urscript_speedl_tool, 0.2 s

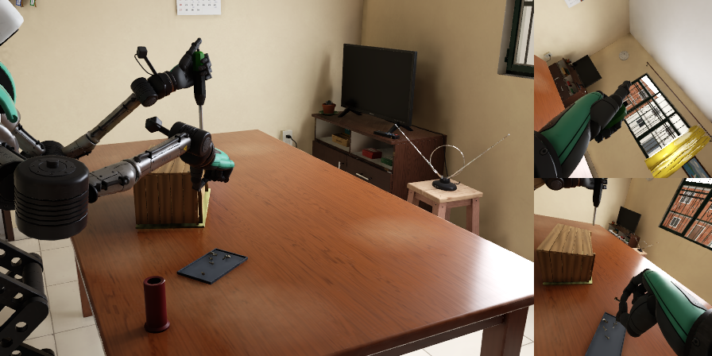R -142 389 1164, -19 91 36, 49 -23 84, 0, tips 17 39 106, 19 52 108, 7 45 63, -10 43 56, -22 42 51. L -143 145 1567, 96 -26 -9, -5 15 -99, 0, tips 68 -94 78, 21 -38 83, 5 -29 72, -11 -30 72, -29 -44 76. Base. Camera 582, 0 30 95, 100 0 0

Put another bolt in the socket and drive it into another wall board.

speedl(in_tool([0.059, 0.051, -0.153, -0.44, 0.15, 0.50]), a=5) # right
rq_move(255) # right
set_thumb([0.000, 0.000, 0.000]) # right
set_index([0.000, 0.000, 0.000]) # right
set_middle([0.000, 0.000, 0.000]) # right
set_ring([0.000, 0.000, 0.000]) # right
set_little([0.000, 0.000, 0.000]) # right
speedl(in_tool([0.049, 0.134, 0.058, -0.24, 0.03, -0.03]), a=5) # left
rq_move(255) # left
set_thumb([0.000, 0.000, 0.000]) # left
set_index([0.000, 0.000, 0.000]) # left
set_middle([0.000, 0.000, 0.000]) # left
set_ring([0.000, 0.000, 0.000]) # left
set_little([0.000, 0.000, 0.000]) # left
set_base([0.000, 0.000, 0.00])
